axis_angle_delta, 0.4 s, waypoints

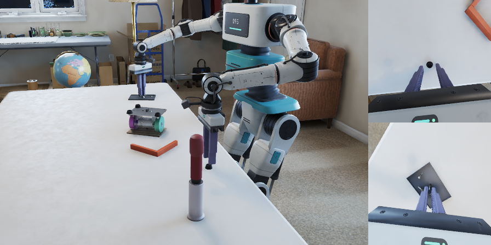R 441 -510 31, 0 0 -100, 91 41 0, 12. L 474 417 40, 1 0 -100, -13 -99 0, 42. Base. Camera 981 1400 572, -36 -87 -34, -92 39 0

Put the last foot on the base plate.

right position: 0.0 0.0 0.0
left position: 0.2 0.0 -2.5; rotation: -0.40 0.82 -0.40 0.2
base: 0.0 0.0 0.0
